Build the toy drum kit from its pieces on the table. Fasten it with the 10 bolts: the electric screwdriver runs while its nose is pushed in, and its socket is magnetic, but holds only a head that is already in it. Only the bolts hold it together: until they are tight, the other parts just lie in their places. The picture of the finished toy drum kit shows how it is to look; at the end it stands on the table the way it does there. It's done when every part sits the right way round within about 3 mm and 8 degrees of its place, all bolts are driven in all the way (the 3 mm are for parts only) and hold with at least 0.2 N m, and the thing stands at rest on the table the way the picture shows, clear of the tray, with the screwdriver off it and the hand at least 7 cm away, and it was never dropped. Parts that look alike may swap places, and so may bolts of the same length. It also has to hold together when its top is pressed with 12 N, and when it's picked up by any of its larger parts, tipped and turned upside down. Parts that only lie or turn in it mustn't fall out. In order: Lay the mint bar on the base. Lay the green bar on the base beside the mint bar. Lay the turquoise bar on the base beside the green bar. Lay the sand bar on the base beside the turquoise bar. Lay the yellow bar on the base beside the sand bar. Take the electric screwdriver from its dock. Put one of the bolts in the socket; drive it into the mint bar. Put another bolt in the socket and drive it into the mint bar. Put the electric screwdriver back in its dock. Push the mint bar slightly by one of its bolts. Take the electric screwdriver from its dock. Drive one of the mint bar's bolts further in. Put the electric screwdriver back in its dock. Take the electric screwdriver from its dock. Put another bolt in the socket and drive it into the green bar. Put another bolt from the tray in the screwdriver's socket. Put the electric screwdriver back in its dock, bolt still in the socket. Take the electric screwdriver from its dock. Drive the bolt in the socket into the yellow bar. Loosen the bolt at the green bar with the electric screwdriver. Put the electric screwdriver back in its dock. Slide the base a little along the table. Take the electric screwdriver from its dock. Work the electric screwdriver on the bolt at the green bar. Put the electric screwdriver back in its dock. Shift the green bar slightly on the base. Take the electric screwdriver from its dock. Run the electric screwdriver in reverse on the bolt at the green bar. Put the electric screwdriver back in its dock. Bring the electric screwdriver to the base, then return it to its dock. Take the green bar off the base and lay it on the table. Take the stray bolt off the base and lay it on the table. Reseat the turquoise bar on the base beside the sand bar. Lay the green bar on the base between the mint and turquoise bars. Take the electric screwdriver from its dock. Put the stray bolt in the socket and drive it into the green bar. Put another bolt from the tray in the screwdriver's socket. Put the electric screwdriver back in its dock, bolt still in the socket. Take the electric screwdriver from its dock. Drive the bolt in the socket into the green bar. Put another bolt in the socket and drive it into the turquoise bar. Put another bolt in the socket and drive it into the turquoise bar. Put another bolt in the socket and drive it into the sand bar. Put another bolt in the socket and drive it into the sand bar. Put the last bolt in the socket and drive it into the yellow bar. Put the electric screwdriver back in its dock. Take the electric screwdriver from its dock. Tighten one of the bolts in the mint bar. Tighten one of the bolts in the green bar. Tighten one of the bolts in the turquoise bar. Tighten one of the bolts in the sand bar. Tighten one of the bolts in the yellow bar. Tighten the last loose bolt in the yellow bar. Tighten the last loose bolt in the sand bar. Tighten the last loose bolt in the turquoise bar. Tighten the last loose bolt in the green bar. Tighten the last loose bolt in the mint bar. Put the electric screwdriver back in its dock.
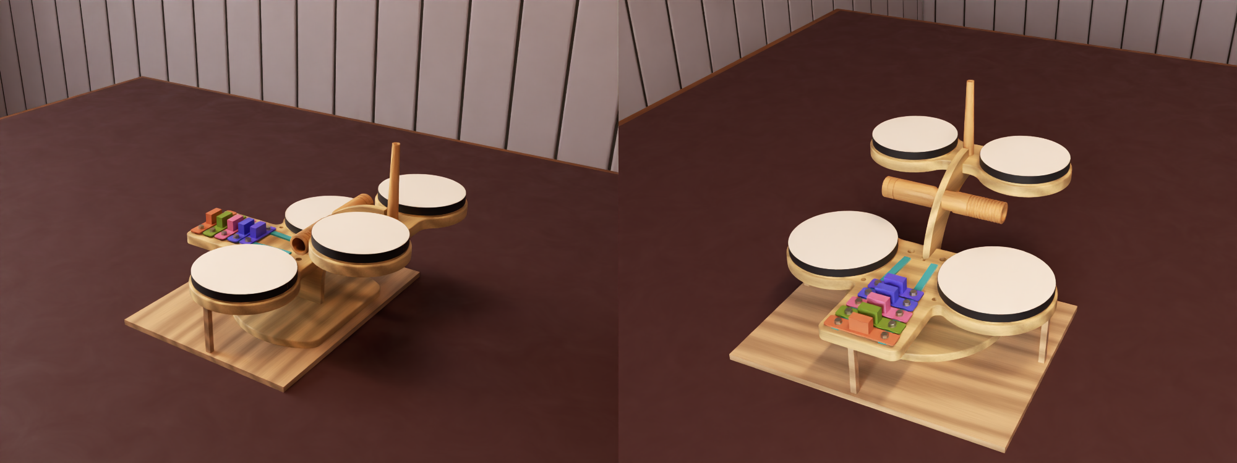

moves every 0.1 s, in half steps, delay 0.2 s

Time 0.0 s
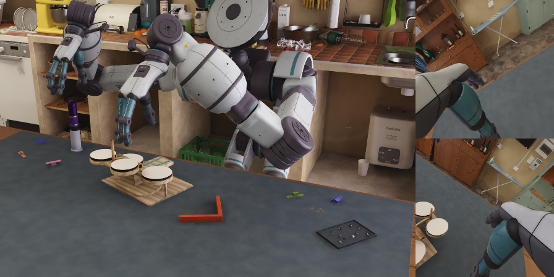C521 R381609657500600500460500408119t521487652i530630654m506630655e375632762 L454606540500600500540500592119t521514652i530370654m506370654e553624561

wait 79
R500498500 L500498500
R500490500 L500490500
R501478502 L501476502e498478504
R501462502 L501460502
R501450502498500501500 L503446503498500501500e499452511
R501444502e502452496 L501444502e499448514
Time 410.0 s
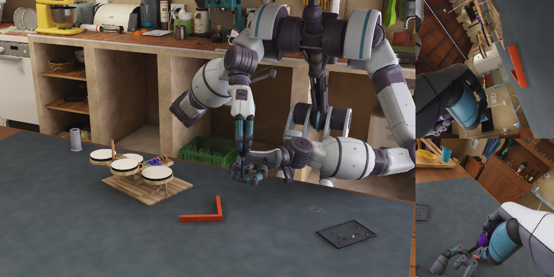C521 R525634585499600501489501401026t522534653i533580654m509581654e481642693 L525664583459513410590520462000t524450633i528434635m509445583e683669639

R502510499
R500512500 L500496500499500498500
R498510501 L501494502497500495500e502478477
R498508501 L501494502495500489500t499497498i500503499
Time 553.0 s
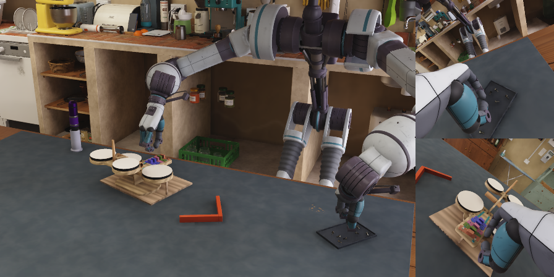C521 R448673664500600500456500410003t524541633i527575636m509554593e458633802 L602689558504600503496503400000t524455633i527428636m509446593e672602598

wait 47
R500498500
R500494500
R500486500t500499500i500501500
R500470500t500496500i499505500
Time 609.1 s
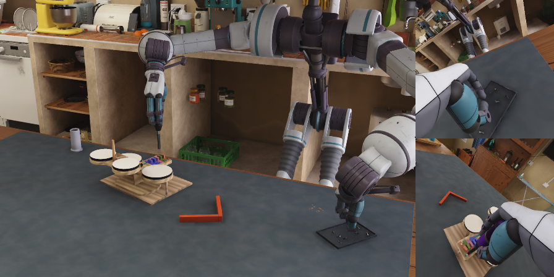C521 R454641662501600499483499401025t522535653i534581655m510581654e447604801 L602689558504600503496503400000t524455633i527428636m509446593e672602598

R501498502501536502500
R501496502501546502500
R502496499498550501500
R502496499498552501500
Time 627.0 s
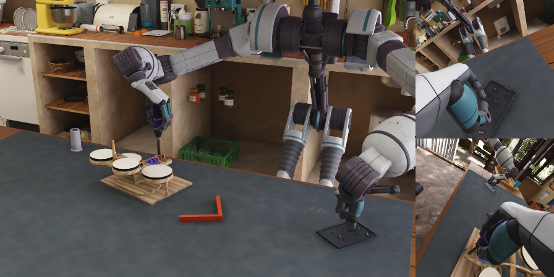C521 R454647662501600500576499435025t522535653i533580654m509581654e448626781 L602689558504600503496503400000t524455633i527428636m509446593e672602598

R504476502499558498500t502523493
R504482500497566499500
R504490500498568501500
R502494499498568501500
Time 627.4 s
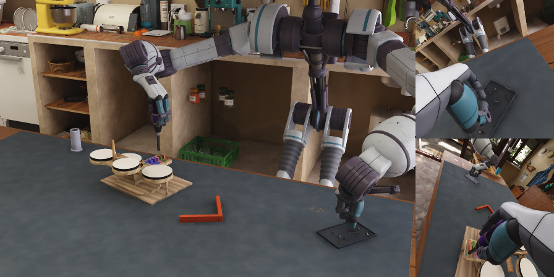C521 R454643662501600500546499411025t522535653i533580654m509581654e448619791 L602689558504600503496503400000t524455633i527428636m509446593e672602598

R502494499498570501500
R503496501498572501500
R503496501498572501500
R502496499498572501500
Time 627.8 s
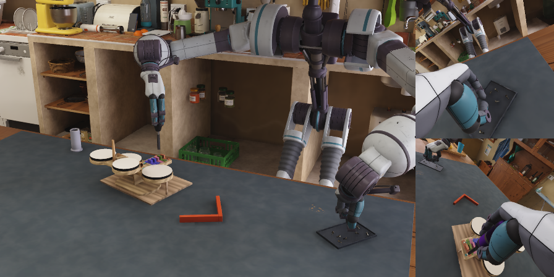C521 R454642662501600500497500400025t522535653i533580654m509581654e448610800 L602689558504600503496503400000t524455633i527428636m509446593e672602598

R501498497498570501500
R501498497498570501500
R501496497499568503500
R503496498501568502500
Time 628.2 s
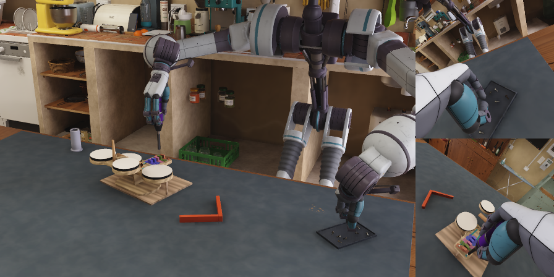C521 R454642662501600499448499414025t522535653i533580654m509581654e448614796 L602689558504600503496503400000t524455633i527428636m509446593e672602598

R503498498501568502500
R501500497501568502500
R502498499502560503500e501538419
R502498499504546502500e492504441
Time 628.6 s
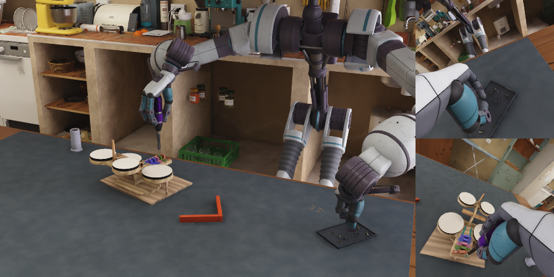C521 R454642662500600498414499449025t522535653i533580654m509581654e449627782 L602689558504600503496503400000t524455633i527428636m509446593e672602598

R502496499503530501500e489484464
R500498500
R500498500501504502500
hold
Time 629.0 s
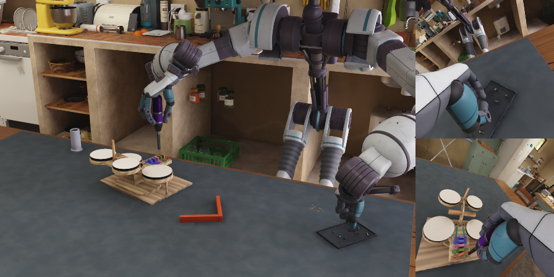C521 R455642662500600499405499470025t522535653i533580654m509581654e448626774 L602689558504600503496503400000t524455633i527428636m509446593e672601599

hold
hold
hold
hold
hold
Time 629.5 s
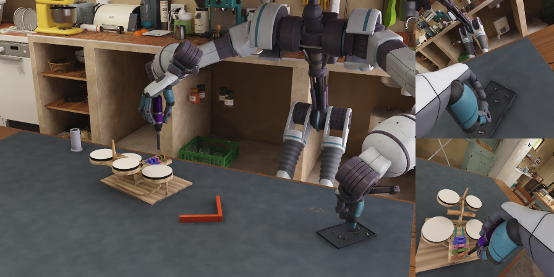C521 R455642661499600499404499471025t522535653i533580654m509581654e448627773 L602689558504600503496503400000t524455633i527428636m509446593e672601599

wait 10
R502500499e497492502
R502504499e493486504
R501510497e492484505
R501514497e494486506
R499512498
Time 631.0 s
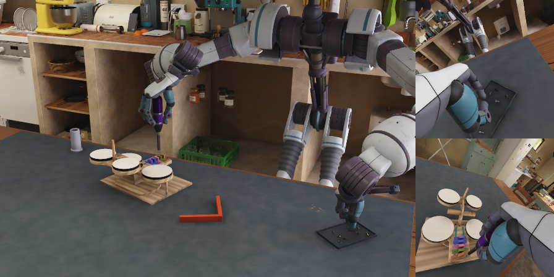C521 R455643661499600499404499471025t522535653i533580654m509581654e447624774 L602689558504600503496503400000t524455633i527428636m509446593e672602598

R498508501
R500508500
R502504499
hold
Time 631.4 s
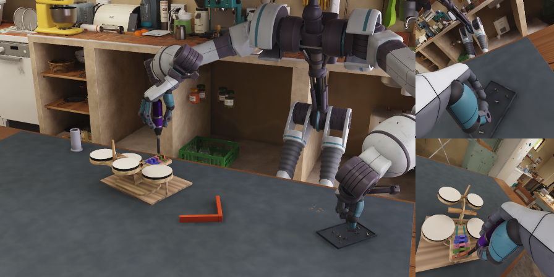C521 R454646661499600499404499471025t522535653i533580654m509581654e446624775 L602689558504600503496503400000t524455633i527428636m509446593e672602598

R500498500
hold
hold
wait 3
R500498500502500499500
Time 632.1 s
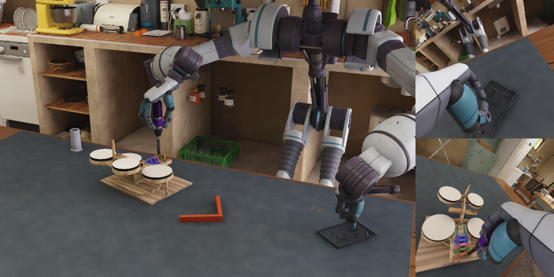C521 R454646661499600499404499471025t522535653i533580654m509581654e447624775 L602689558504600503496503400000t524455633i527428636m509446593e672602598

hold
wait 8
R500500500
hold
R500502500
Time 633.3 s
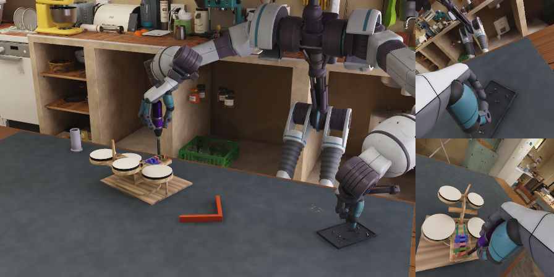C521 R454646661499600500404499471025t522535653i533580654m509581654e447624775 L602689558504600503496503400000t524455633i527428636m509446593e672602598

hold
R501502502
hold
R500502500500498500500
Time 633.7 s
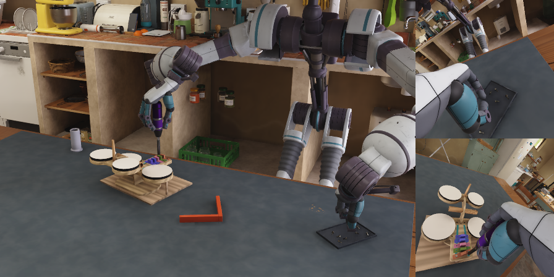C521 R454647661499600500404499471025t522535653i533580654m509581654e447624775 L602689558504600503496503400000t524455633i527428636m509446593e672602598

R500502500500486500500
R500502500500474500500
R501500502500466500500t502524493
R502500503500462500500
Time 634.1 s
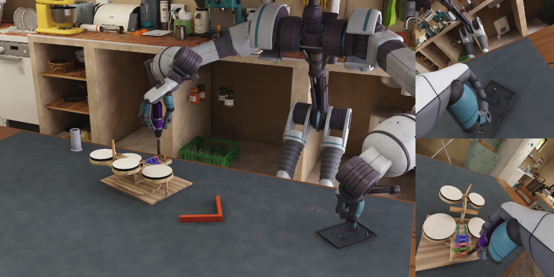C521 R454647661499600500407499464025t522535653i533580654m509581654e446622778 L602689558504600503496503400000t524455633i527428636m509446593e672602598

R499500503499462498500
R499500503499462498500
R498500501499462498500
R498500501499462498500
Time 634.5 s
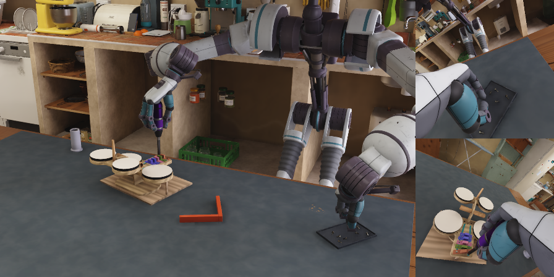C521 R455647661499600500421499438025t522535653i533580654m509581654e445614788 L602689558504600503496503400000t524455633i527428636m509446593e672602598

R497500499499464498500
R500500500497464499500
R502500499497462499500
R501500502499462498500
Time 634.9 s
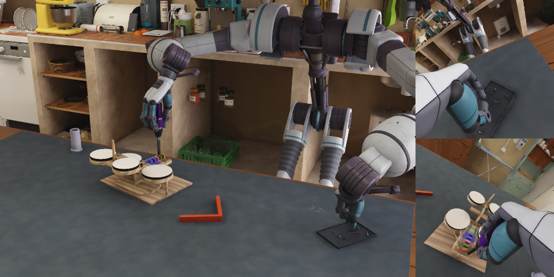C521 R454647661499600500438500422025t522535653i533580654m509581654e445605795 L602689558504600503496503400000t524455633i527428636m509446593e672602598

R499500503499462498500
R499500503499462498500
R499500503499462498500
R497500502499464498500
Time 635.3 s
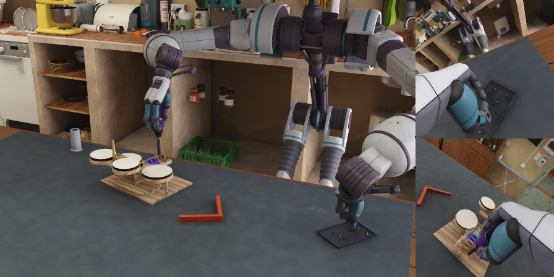C521 R455647661499600499461499408025t522535653i533580654m509581654e445597800 L602689558504600503496503400000t524455633i527428636m509446593e672602598

R496498500499464498500
R499496498500462500500
R499498498500462500500t501523493
R499498498499464498500
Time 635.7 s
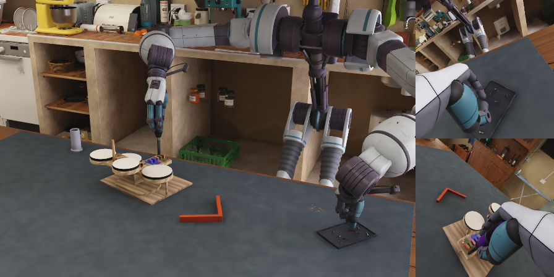C521 R454648662500600499487499401025t522535653i533580654m509581654e446594802 L602689558504600503496503400000t524455633i527428636m509446593e672602598

R500500500499464498500
R500502500500464500500
R501502502500464500500t502523493
R498500501502462499500
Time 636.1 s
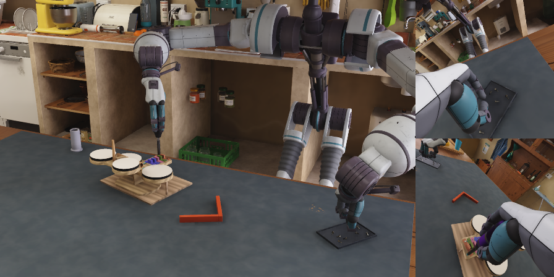C521 R454648662500600499514499401025t521535653i533580654m509581654e445597800 L602688558504600503496503400000t524455633i527428636m509446593e672602598

R498500501502462499500
R500502500500464500500
R500502500500464500500
R500500500502464499500
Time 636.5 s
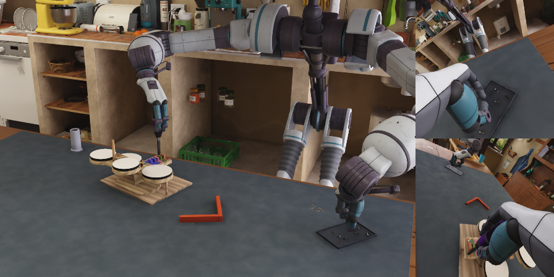C521 R454648662500600499540499408025t522535653i533580654m509581654e445604796 L602689558504600503496503400000t524455633i527428636m509446593e672602598

R500500500502462499500
R500502500502462499500
R500502500503464501500
R500500500503466501500
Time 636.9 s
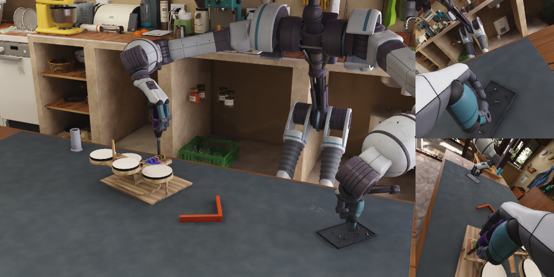C521 R454648662501600499563498423025t522535653i533580654m509581654e445611789 L602689558504600503496503400000t524455633i527428636m509446593e672602598

R500500500500476500500
hold
R500500500503498501500
hold
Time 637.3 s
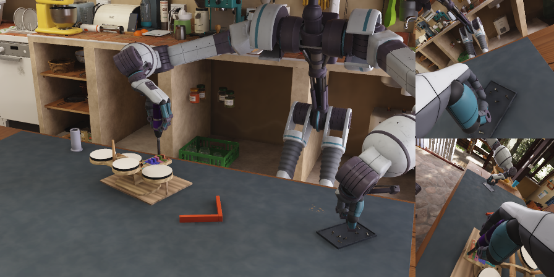C521 R454648662501600499578498437025t522535653i533580654m509581654e445616784 L602689558504600503496503400000t524455633i527428636m509446593e672602598

hold
R498502501500500500500
hold
Re522572479
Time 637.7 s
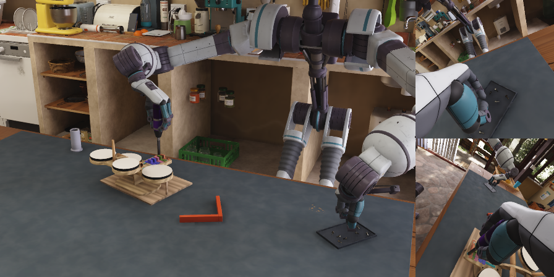C521 R454648662501600500578499437025t522535653i533580654m509581654e445616783 L602689558504600503496503400000t524455633i527428636m509446593e672602598

hold
hold
hold
Rt502524493
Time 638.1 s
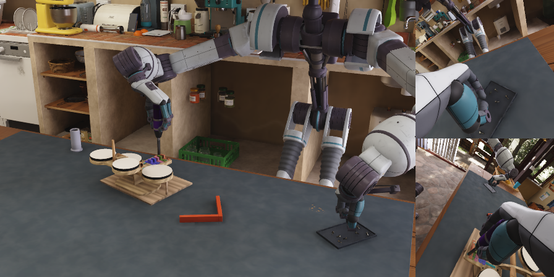C521 R454648662501600499578499438025t522535653i533580654m509581654e448625780 L602689558504600503496503400000t524455633i527428636m509446593e672601599

hold
hold
hold
hold
hold
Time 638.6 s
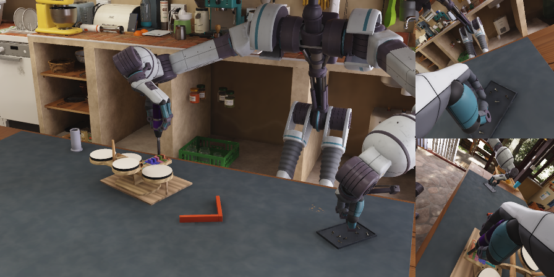C521 R454648662501600500578499438025t522535653i533580654m509581654e448625780 L602689558504600503496503400000t524455633i527428636m509446593e672602599

R500500500
R499498498t502523493
R499496498500502500500
R500486500500510500500
R504476502500522500500
R504470502500540500500
R504474502498556501500
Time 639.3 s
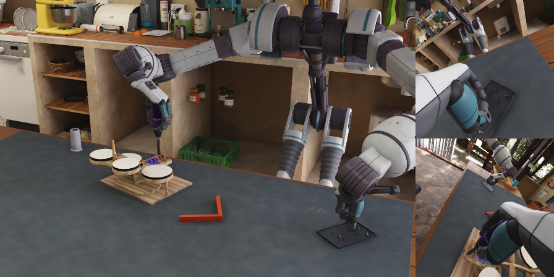C521 R454646662501600500573499432025t522535653i533580654m509581654e447623782 L601689558504600503496503400000t524455633i527428636m509446593e672602599

R501480502498566501500
R501486502498568501500
R502490499497568499500
R502494499497568499500
